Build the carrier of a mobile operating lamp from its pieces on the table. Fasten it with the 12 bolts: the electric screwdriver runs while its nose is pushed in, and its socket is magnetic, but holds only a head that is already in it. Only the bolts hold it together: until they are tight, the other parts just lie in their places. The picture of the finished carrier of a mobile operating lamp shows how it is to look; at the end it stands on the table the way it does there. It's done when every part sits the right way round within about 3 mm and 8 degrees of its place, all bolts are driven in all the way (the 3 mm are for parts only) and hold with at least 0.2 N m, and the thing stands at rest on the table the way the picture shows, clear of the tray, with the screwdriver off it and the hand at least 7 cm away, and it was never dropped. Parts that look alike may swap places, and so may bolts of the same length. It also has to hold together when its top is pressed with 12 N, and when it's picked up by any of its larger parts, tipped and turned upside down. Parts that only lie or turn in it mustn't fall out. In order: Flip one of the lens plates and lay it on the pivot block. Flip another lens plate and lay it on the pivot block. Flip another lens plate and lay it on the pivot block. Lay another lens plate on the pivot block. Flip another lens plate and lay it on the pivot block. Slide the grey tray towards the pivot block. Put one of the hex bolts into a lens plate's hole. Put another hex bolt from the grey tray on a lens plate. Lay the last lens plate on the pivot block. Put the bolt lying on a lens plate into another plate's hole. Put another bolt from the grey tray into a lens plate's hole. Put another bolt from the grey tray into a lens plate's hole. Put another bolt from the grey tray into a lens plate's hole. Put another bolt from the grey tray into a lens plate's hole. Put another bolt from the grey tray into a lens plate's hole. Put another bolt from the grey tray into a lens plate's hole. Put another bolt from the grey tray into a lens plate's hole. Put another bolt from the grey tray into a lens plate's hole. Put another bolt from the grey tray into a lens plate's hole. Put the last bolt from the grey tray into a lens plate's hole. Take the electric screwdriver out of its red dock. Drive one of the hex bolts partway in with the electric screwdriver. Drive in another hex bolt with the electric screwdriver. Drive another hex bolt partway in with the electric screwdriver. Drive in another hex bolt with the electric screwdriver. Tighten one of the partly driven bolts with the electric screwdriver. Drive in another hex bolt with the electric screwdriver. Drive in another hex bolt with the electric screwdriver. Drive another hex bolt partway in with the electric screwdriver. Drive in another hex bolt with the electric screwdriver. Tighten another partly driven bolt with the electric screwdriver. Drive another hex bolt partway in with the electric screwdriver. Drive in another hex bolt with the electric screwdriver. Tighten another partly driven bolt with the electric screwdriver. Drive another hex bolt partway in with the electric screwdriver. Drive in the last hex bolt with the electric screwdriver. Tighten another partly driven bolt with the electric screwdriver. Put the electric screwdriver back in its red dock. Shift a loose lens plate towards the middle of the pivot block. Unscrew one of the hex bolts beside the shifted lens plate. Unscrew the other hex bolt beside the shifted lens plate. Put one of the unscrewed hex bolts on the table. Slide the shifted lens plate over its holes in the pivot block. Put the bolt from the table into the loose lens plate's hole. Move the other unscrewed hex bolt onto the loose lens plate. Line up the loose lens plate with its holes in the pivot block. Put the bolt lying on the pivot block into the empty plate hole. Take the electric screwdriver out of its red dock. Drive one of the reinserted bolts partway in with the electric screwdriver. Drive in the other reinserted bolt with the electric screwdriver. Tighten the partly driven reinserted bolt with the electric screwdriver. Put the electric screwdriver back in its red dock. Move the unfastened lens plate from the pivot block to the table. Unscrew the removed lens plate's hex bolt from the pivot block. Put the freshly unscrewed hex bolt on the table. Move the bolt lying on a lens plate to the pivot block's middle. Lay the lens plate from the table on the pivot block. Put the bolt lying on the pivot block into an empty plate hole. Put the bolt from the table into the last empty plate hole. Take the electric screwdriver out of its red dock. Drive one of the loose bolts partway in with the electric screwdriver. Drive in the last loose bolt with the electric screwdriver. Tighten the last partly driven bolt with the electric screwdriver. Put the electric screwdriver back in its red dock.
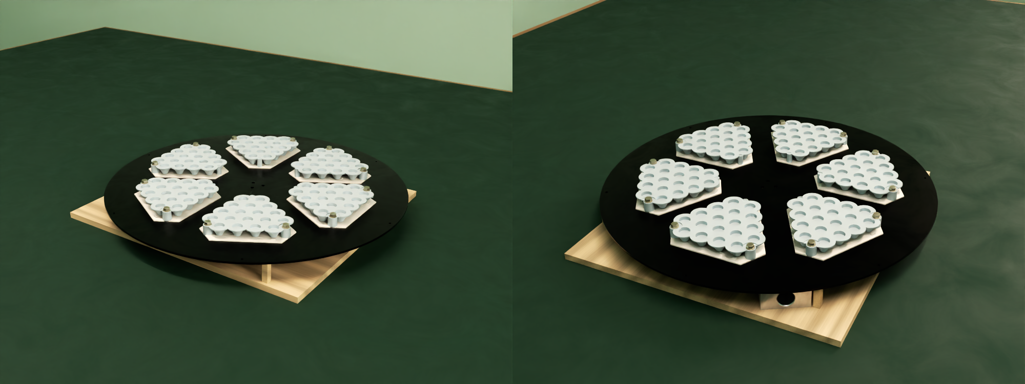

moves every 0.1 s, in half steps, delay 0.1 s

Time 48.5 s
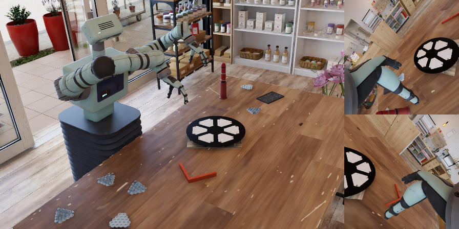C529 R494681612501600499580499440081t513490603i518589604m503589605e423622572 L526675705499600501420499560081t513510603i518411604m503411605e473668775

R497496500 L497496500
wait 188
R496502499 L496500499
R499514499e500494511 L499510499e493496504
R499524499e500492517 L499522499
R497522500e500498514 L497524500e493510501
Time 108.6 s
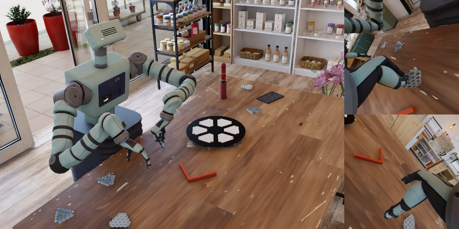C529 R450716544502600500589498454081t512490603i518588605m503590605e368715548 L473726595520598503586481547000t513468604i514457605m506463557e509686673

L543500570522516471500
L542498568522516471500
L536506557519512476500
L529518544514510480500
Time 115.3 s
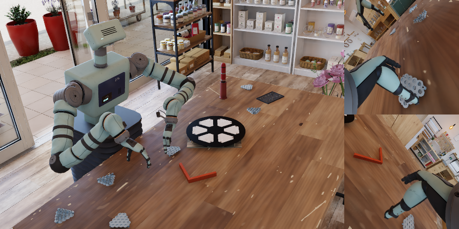C529 R450716544502600500589498454081t512490603i518588605m503590605e368715548 L479744608500600500521500598061t513511603i514411604m505464567e508706702

Li504499500m498458538
Lm499451525
Lm500471509
Lm500482501
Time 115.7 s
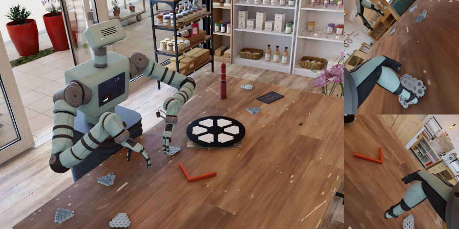C529 R450716544502600500589498454081t512490603i518588605m503590605e368715548 L479744608500600500521500598081t513511603i517411604m503418606e508706702

hold
hold
Lt500498501i500502501m500501499
L501498501
L503500503
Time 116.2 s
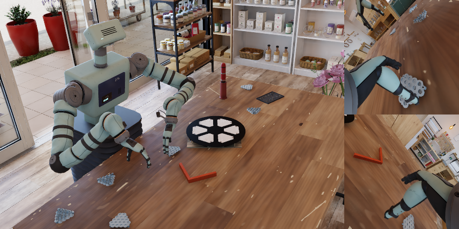C529 R450716544502600500589498454081t512490603i518588605m503590605e368715548 L479744608500600500521500598081t513510603i517411604m503412605e508706702

L504502504499502499500
L506502503499504499500
L507504504500506500500
L507504504500506500500
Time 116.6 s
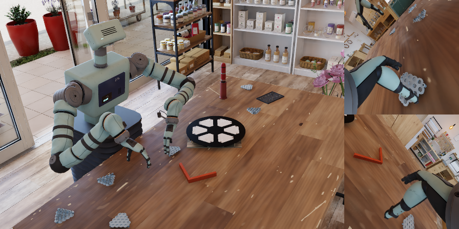C529 R450716544502600500589498454081t512490603i518588605m503590605e368715548 L480745608500600499523500597081t513509604i517412605m503413605e508705703

L507504504499504499500
L507502504499504499500
L504504504500504500500
L504506504500504500500
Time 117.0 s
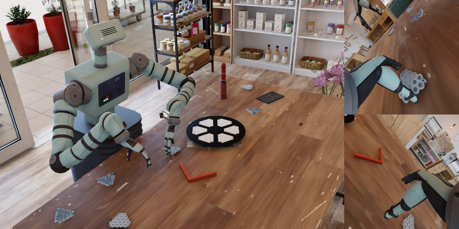C529 R450716544502600500589498454081t512490603i518588605m503590605e368715548 L482747609501600499527501596081t513509604i517413605m503413605e508705704

L501508504
L500508503
L499508501
L499508501
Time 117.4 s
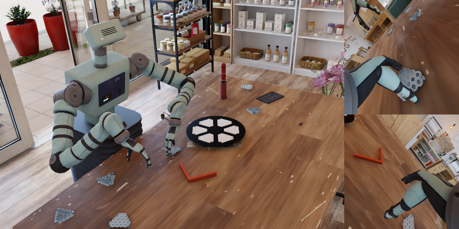C529 R450716544502600500589498454081t512490603i518588605m503590605e368715548 L482749609501600499528501596081t513509604i517413605m503413605e508707704

L500508500
L500508500
L499506501
L499496501t500499500
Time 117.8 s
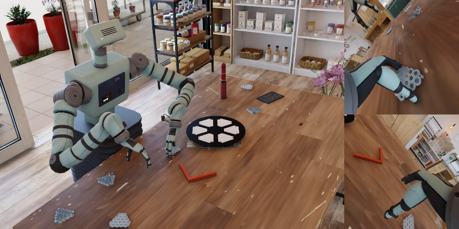C529 R450716544502600500589498454081t512490603i518588605m503590605e368715548 L482751609501600499528501596081t513509604i517413605m503413605e507707705

L499496501m500499501
hold
hold
hold
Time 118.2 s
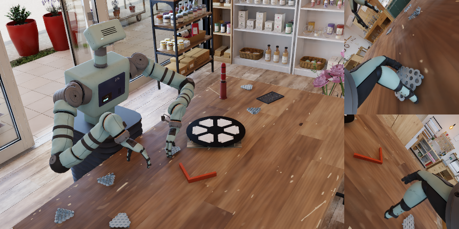C529 R450716544502600500589498454081t512490603i518588605m503590605e368715548 L482751609501600499528501596081t513508604i517413605m503413605e507707704

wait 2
Lt500498501i500503501m500502500
L499500501t500492501i500509501m500508500
L500502503t500489501i500512501m500511500
Lt500488500i500510499m500512500
Lt500493500i500502499m500512500
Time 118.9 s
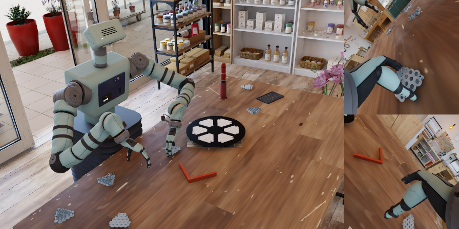C529 R450716544502600500589498454081t512490603i518588605m503590605e368715548 L483751609501600499528501596071t512504604i517422606m503419605e507707705

L499502501t500499501i500497500
Lt500495501i500503501m501500500
Lt501493501i500505501
Li500504500
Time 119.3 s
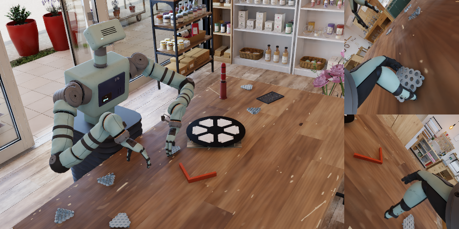C529 R450716544502600500589498454081t512490603i518588605m503590605e368715548 L482751609501600499528501596069t512503605i518421606m503423605e507707704

Li500502500
hold
Li500503500m500502500
hold
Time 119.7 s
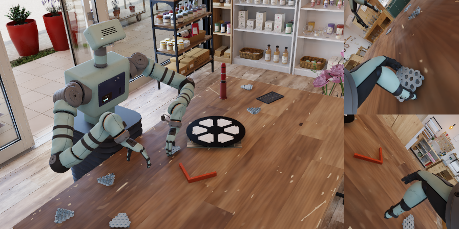C529 R450716544502600500589498454081t512490603i518588605m503590605e368715548 L483751609501600499528500596068t512503604i518421605m503422605e507707704

Lt501493501
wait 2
Lt501494501
L497500503m500501501
L499498504
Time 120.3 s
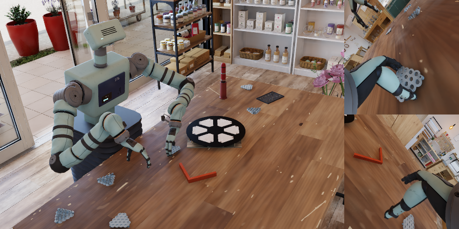C529 R450716544502600500589498454081t512490603i518588605m503590605e368715548 L482751609501600499528500596068t512503604i518422605m503422605e507707704

L499492504i499502500
L499482504t501496500
L500468503
L503458503500498500500
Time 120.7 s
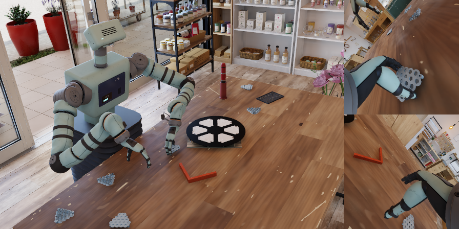C529 R450716544502600500589498454081t512490603i518588605m503590605e368715548 L482747610501600499528501596068t513502604i518421605m503422606e508705705

L518456507500490500500
L542462515500480500500
L559472520500472500500
L568480523500466500500
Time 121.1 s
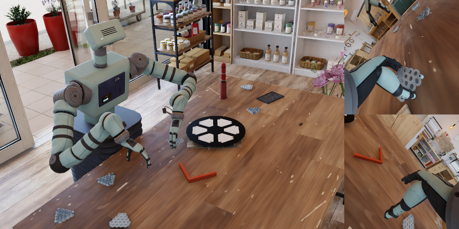C529 R450716544502600500589498454081t512490603i518588605m503590605e368715548 L491740612501600499515501599067t513502604i518421605m503422606e511700709

L572482525500464500500
L575482525500464500500
L576484523501464499500
L578490525501466499500
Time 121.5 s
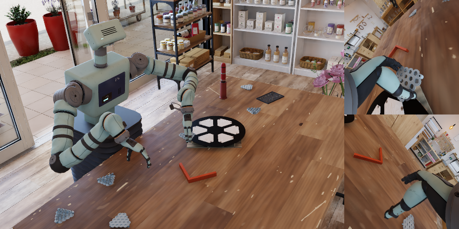C529 R450716544502600500589498454081t512490603i518588605m503590605e368715548 L508736618501600500487500599067t513502604i518421605m503422606e512695716

L582494526499468499500
L585498526499470499500t499496501
L572500522501476499500
L549498516501484499500
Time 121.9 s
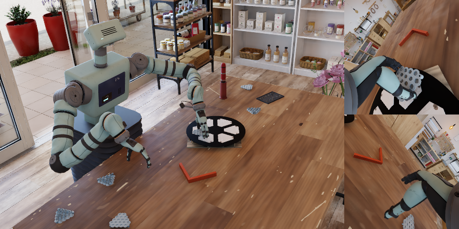C529 R450716544502600500589498454081t512490603i518588605m503590605e368715548 L526736624501600500465500594068t512502604i518421605m503422606e512693721

L527496510499490499500
hold
Lt501496501
L499498501501500499500
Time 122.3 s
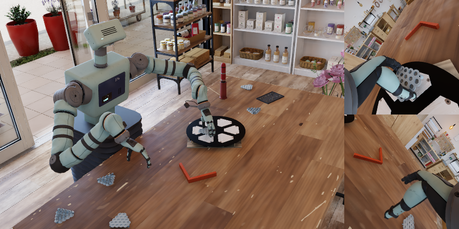C529 R450716544502600500589498454081t512490603i518588605m503590605e368715548 L530736625501600500461501592068t512502605i518421605m503422606e512692722

hold
Lt500496500
hold
hold
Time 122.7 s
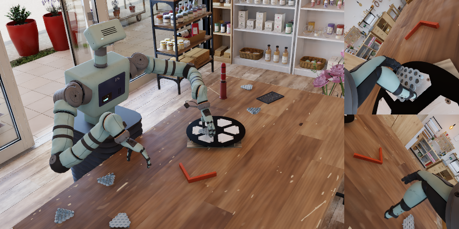C529 R450716544502600500589498454081t512490603i518588605m503590605e368715548 L530736625502600500461500592068t513502604i518421605m503422606e512692722

hold
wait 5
L499500499
L499504499
L497506500
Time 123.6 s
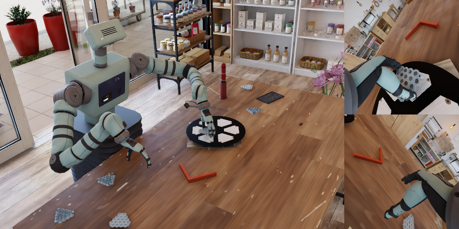C529 R450716544502600500589498454081t512490603i518588605m503590605e368715548 L530737625502600500461500592067t513502604i518421605m503422606e512693721

L497506500500502497500
L497506500
L496506501501500499500
L496506501503500497500
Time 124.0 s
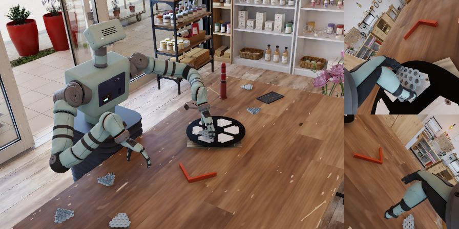C529 R450716544502600500589498454081t512490603i518588605m503590605e368715548 L530739624503600501462501592067t513502604i518421605m503422606e511694721

L497506500
L499506499
L499508499t499497501
L497508500
